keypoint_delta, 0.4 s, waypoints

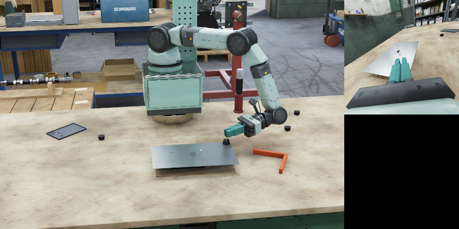R 204 752 1649, -89 13 -43, -43 0 90, 5. Camera 838, -1 38 93, 100 2 0

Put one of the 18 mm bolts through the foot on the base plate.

R500503500500502500500502500
